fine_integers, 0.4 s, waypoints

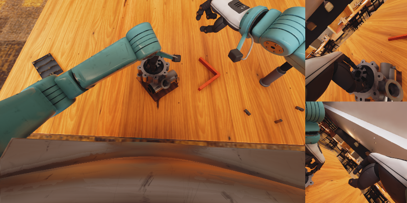R 528 -130 282, 47 33 -82, 67 47 57, 9, tips 15 30 124, 15 63 125, 6 44 74. L 491 15 136, -1 -2 -100, -100 1 1, 31, tips 15 -15 124, 14 -79 125, 6 -45 63. Base. Head 3 66. Camera 122 2 593, 40 2 -92, 4 -100 0
52847,-12967,28248,12716,24424,7685,875,1526,2986,12444,1546,6341,12528,613,4380,7436,49099,1517,13570,21981,-22133,123,3133,1500,-1536,12407,1428,-7857,12525,609,-4481,6300,0,0,0,439,11588

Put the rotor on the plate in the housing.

52857,-12943,28249,12714,24426,7681,880,1512,2986,12439,1540,6338,12525,610,4388,7383,49171,1664,13581,21786,-21937,289,1601,1512,-4342,11800,1875,-5016,11920,610,-4490,6302,0,1,0,439,11588
